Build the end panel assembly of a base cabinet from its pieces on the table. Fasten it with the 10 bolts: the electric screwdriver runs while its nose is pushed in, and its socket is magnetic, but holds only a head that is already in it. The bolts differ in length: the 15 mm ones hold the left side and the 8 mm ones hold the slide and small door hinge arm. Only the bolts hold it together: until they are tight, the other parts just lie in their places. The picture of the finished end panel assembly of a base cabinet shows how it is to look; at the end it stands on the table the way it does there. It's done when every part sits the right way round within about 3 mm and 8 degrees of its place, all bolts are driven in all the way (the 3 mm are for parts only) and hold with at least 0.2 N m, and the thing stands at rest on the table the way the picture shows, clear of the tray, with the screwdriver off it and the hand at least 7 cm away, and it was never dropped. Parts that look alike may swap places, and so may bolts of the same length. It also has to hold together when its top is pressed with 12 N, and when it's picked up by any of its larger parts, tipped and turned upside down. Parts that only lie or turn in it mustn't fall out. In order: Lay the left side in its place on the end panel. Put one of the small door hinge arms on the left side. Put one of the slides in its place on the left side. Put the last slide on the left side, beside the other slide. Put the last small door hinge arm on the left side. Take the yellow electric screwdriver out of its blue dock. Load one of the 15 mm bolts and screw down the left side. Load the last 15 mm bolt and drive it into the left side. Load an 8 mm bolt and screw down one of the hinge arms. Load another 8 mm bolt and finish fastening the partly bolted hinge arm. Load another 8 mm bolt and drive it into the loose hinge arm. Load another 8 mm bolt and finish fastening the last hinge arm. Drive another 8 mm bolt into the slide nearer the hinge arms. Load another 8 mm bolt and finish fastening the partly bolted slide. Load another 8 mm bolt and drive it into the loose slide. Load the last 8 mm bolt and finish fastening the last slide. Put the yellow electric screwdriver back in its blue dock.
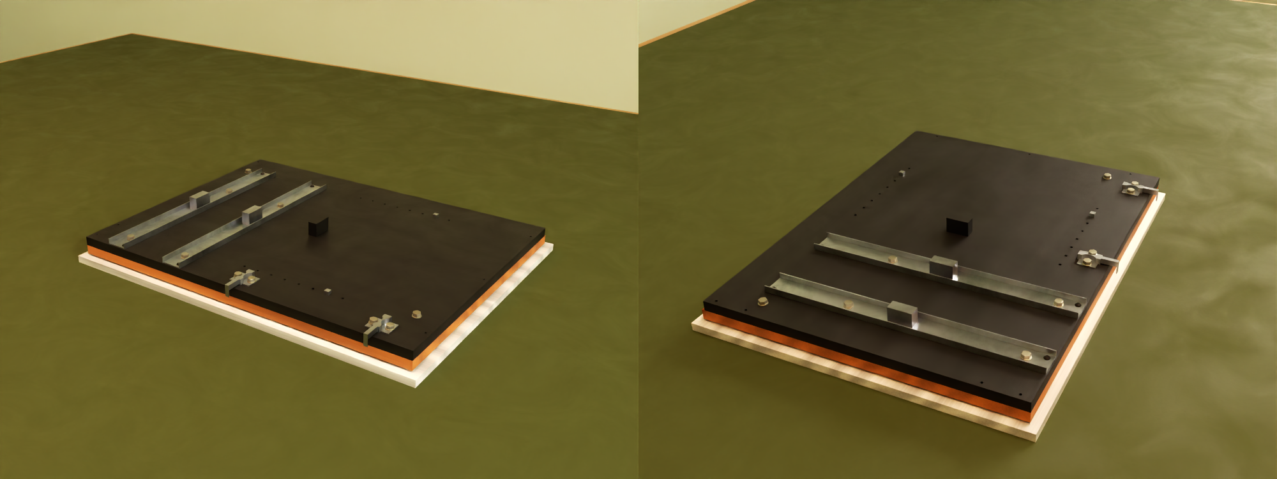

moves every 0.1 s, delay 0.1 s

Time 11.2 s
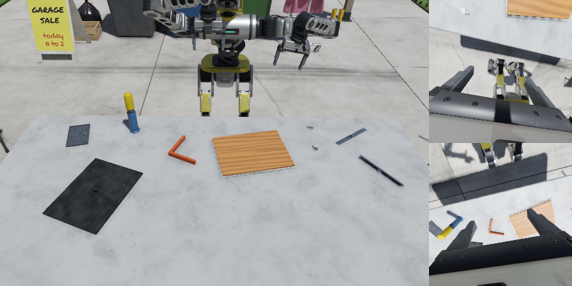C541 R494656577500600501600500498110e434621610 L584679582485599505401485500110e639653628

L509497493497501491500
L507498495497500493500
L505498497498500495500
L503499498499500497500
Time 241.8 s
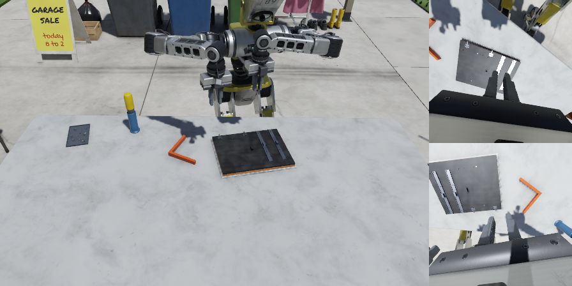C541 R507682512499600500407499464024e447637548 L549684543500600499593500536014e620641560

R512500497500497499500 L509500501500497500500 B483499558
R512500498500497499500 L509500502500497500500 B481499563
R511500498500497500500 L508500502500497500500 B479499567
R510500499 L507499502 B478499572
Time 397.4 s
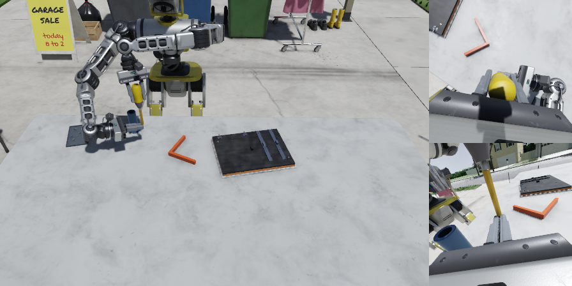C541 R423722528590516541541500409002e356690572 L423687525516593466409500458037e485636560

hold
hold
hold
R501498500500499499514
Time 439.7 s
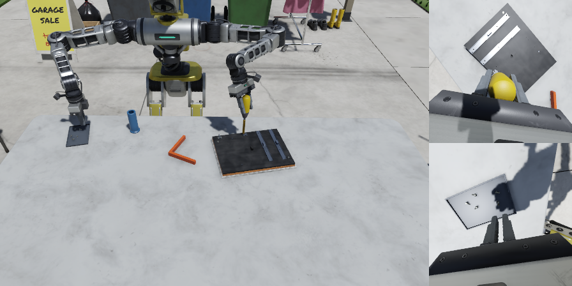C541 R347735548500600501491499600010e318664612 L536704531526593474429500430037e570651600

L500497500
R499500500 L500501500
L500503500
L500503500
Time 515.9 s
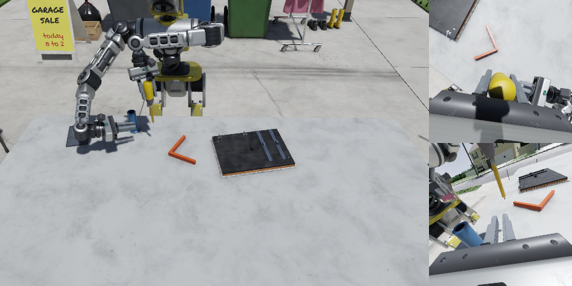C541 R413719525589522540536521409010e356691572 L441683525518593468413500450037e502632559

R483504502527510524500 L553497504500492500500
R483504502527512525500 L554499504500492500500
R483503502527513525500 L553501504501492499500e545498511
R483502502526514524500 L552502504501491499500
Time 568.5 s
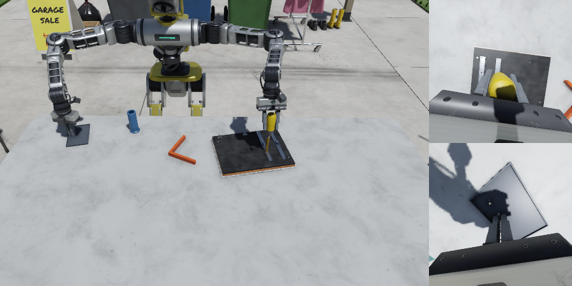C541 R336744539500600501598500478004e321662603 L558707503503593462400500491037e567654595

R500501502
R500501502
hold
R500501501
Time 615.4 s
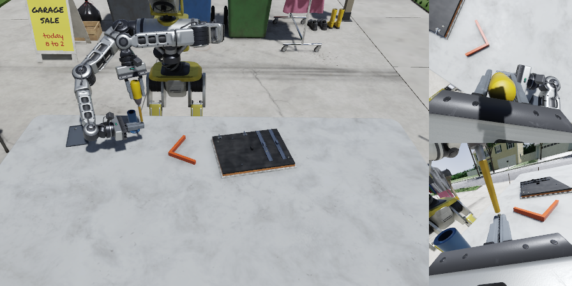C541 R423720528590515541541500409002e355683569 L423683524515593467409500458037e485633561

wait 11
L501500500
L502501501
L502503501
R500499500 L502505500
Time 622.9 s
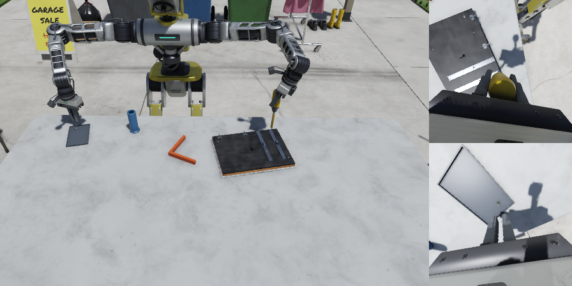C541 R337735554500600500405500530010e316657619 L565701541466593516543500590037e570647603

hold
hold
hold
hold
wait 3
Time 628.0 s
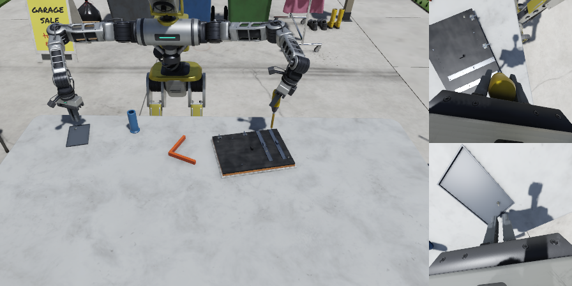C541 R337735554500600500405500530010e316657619 L565701541466593516543500590037e570647603

L500502500
L500505500
L500507499
L500505499
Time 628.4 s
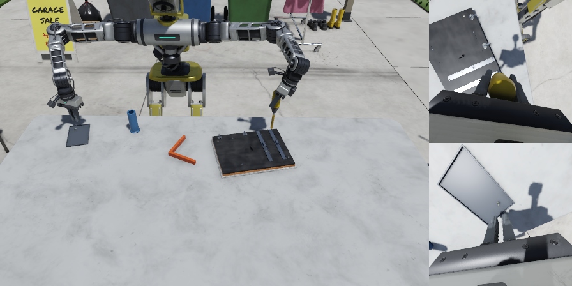C541 R337735554500600500405500530010e316657619 L565702541466593516543500590037e570647603

Le501505500
hold
L500500501
hold
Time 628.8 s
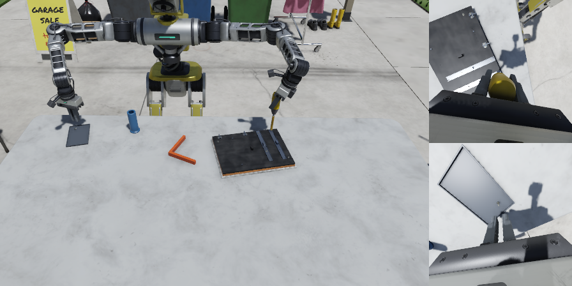C541 R337735554500600500405500530010e316657619 L565704541466593516543500590037e571649603

hold
R500500500
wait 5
L499499500
L499502500
L499503500
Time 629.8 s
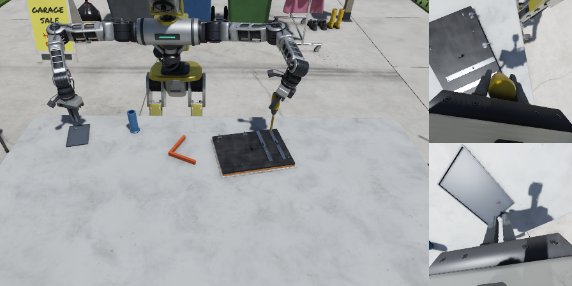C541 R337735554500600500405500530010e316657619 L564704541466593516543500590037e571649603

L499502501
L500500500
L500500500
hold
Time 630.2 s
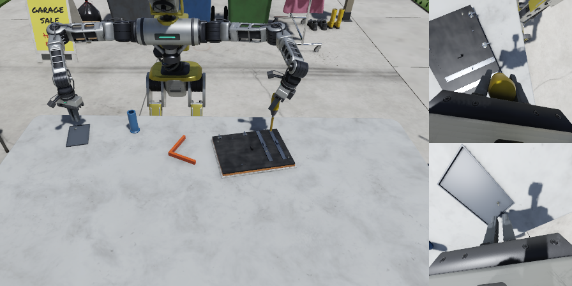C541 R337735554500600500405500530010e316657619 L564705541466593516543500590037e571649603

L500499500
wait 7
L500500500
L500501500
L499500501
L498500501
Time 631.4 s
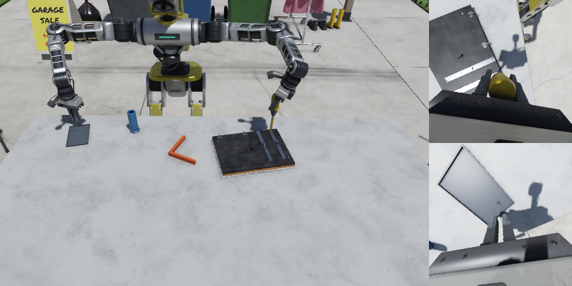C541 R337735554500600500405500530010e316657619 L564705541466593516543500590037e571649603

L499500500
L501500499
L503501498
L503502498
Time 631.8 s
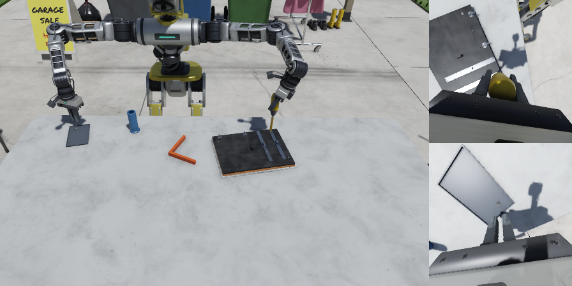C541 R337735554500600500405500530010e316657619 L564705541466593516543500590037e570649602

L502502500
L500502502
L499502504
L499502504
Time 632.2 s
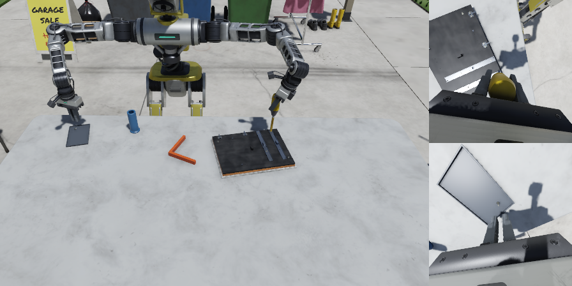C541 R337735554500600500405500530010e316657619 L564705541465593516543501590037e571649603

L499501501
L499501499
L498501497
L498501496
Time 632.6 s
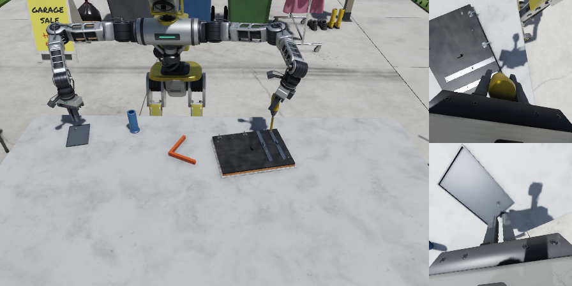C541 R337735554500600500405500530010e316657619 L564705541466593516543500590037e571649603

L500501499
L501500501
L501500502
hold
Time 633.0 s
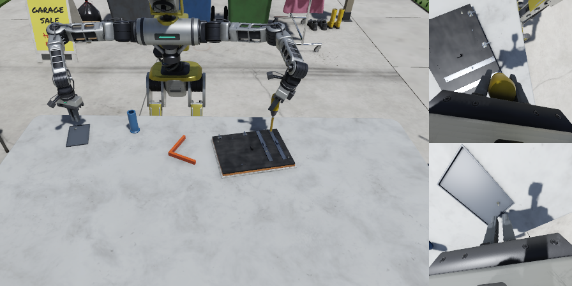C541 R337735554500600500405500530010e316657619 L564705541466593516543500590037e570649602

hold
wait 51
R499501499
R499504498500499500500
R498508497500498500500e501503495 L500501500
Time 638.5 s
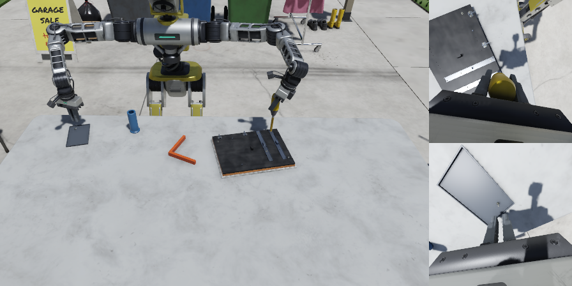C541 R336736553500600500405500530010e316657618 L564705541466593516543500590037e571649603

R498513494500497500500 L500503500
R498514494 L500505501
R499512496e501503494 L500505501
R500509499500499500500 L500505501e500498500
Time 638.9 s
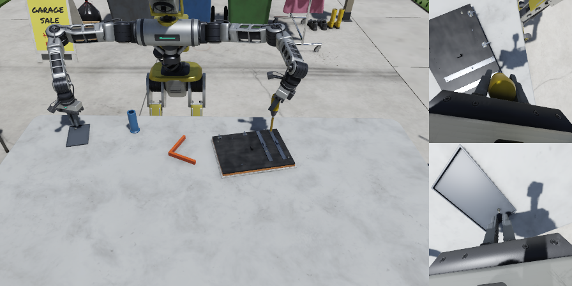C541 R336741551500600501404500527010e317658615 L564706541466593516543501590037e571651603

R501506500e500503499
Le500498500
Re500503502
Le500498500
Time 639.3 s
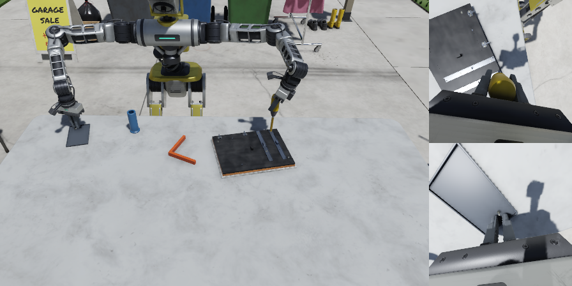C541 R336743551500600501404500526010e317658614 L564706541466593515543501590037e571650603

Re499503502
Le500498500
R500501500500500500497e500503502
Le500499500
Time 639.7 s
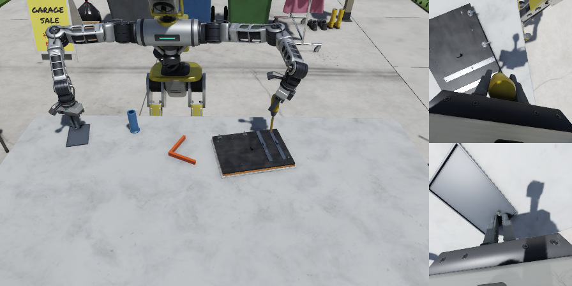C541 R336743551500600501404500526010e317658614 L564706541466593515543501590037e571650603

Re500503502
L500504500e500498499
R500500499e500502500
R500500498 Le500498500
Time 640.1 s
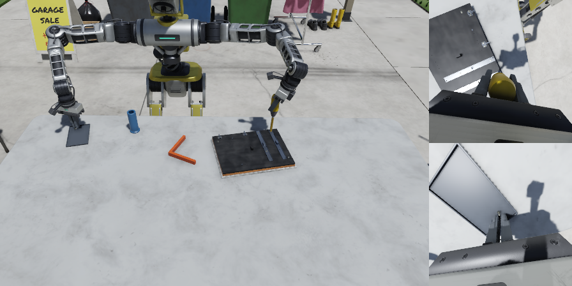C541 R336743551500600500404500526005e317657614 L564706541466593516543501590037e571650603

R499502498e500504499 L500504500
R499502497 Le500499500
R500503498e500503498
R500501497 L500504500e500498500
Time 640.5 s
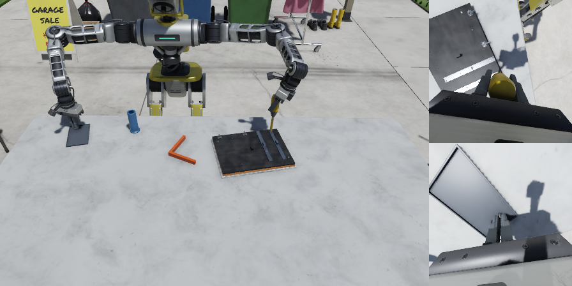C541 R335744550500600500404500526005e318658613 L564707541466593516543500590037e571650603

R499502497e500502498
hold
R500502498
hold
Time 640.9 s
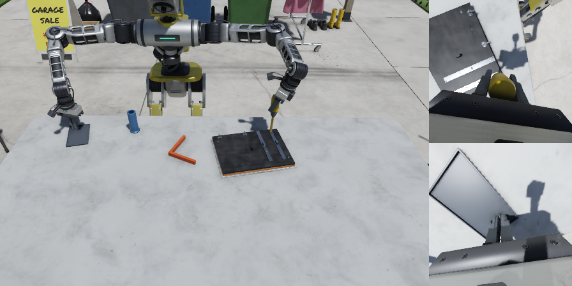C541 R335744549500600500404500527005e318658612 L564707541466593516543500590037e571650603

R499502499
L500504500
hold
R500502500500500500495
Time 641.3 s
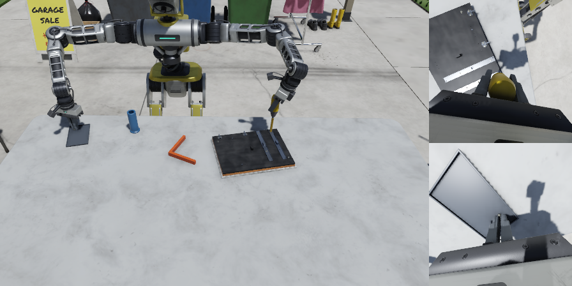C541 R335744549500600500404500526004e318658612 L564707541466593516543500590037e571650603

hold
R500502500
L500503500500500500500
hold
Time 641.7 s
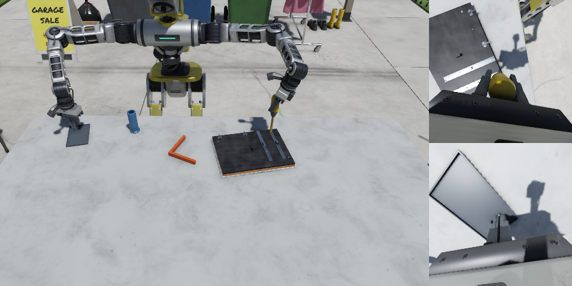C541 R335744549500600500404500527002e318658612 L564707541466593515542500591037e571650603

hold
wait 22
R500501499
R500499499 L500502500
R502492499500499500500 L500499500
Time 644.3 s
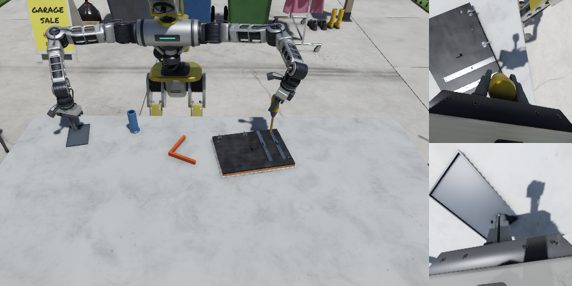C541 R335744549500600500404500527002e318658612 L564707541466593516543500590037e571650603

R504482499501497499500 L500494500
R512473497502490494500 L499488500500501500500
R523467495503482489500 L496481499500503500500
R532464493504475484500 L486480499500512500500e496489494
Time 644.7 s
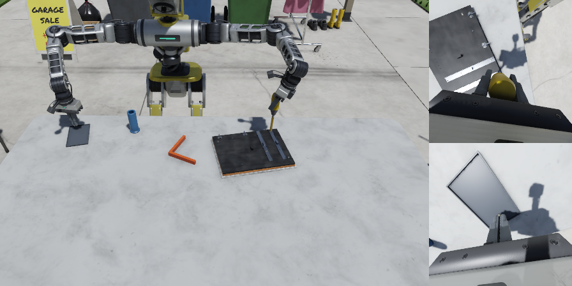C541 R339735548506600503401506516002e318657613 L564704541466593516544500590037e571650603

R538462491503470481500 L474483500500522500500
R541464490501469478500 L464486500500530500500
R542469491499469477500 L459488500500536500500
R542475491496470476500 L457489499500538500500
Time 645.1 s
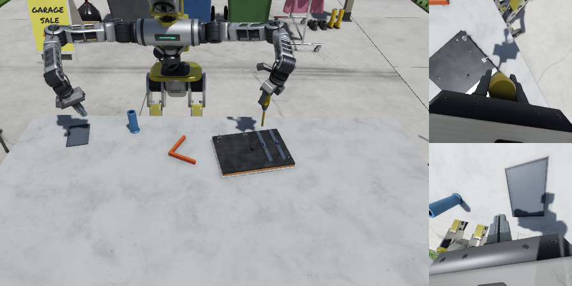C541 R359717544535592516414539468002e321653604 L549696541477593529578500562037e567644596

R542479491494471475500 L457488499500538500500
R543482491492472474500 L457489498500538500500e481486476
R543486490490473473500 L457491496500538500500
R542491490488475472500 L458491496500538500500
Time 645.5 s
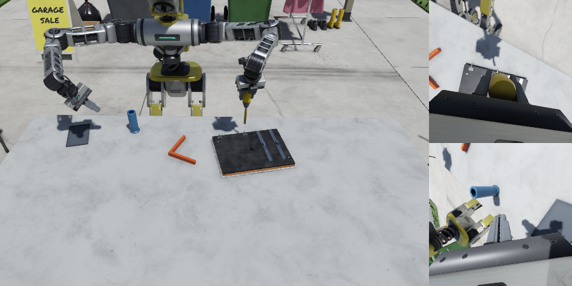C541 R378709540559576527456559433002e325654593 L530692539497593537600500508037e559639586

R541494490487478472500 L458491498500538501500
R540496491485480471500 L458491497500538501500
R539499491483481470500 L458492495500538500500e469485478
R539505490482484470500 L457492493500538500500e465478481
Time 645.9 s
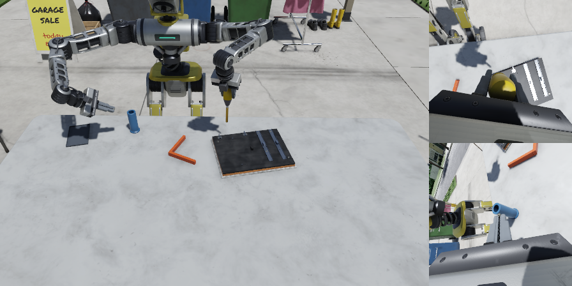C541 R396707536578551536506550414002e332662583 L512689537518593533587500451037e547634575

R539509489481486470500 L458491492500538500500
R539514488481488470500 L458491492500538500500e464484485
R540519487481491471500 L456491492500538501500e462482489
R538523489485494478500 L455492493500538501500
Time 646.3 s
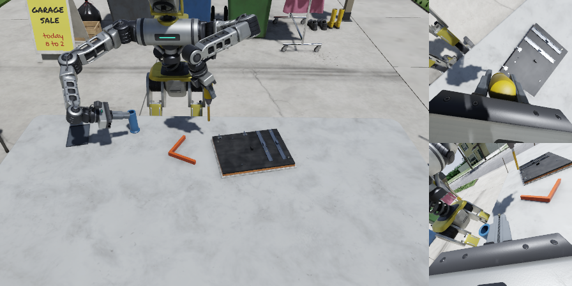C541 R411711531587527540536519409002e341673576 L495686534532593519552500414037e535628569

R534524492490497486500 L455494495500538500500
R524518495495499493500 L455495495500538500500
R511510497 L454495494500538500500e469495494
R503504498 L453496494500538501500
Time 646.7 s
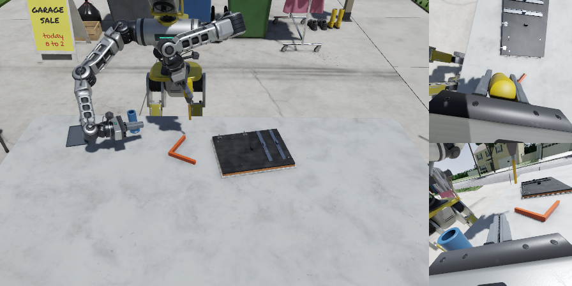C541 R423720528590515541542500409002e356685569 L472683531537593496488500401037e516624564

L451496493500538501500
L451496492500538500500
L452495493500538500500
L453496493500537500500
